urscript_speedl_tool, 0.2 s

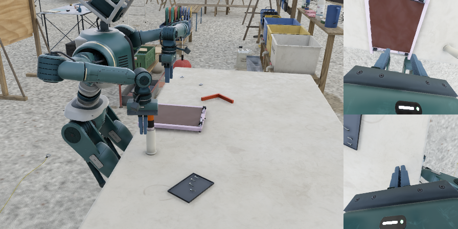R -103 586 1162, 0 100 0, -100 0 -1, 3. L -10 510 1565, 0 100 -1, -22 -1 -98, 56. Base. Camera 738, 0 41 91, 100 -1 0

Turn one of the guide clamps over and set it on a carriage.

speedl(in_tool([0.000, 0.000, 0.000, 0.00, 0.00, 0.00]), a=5) # right
rq_move(241) # right
speedl(in_tool([0.018, -0.222, 0.053, -0.02, 0.00, 0.06]), a=5) # left
rq_move(125) # left
set_base([0.000, 0.000, 0.00])
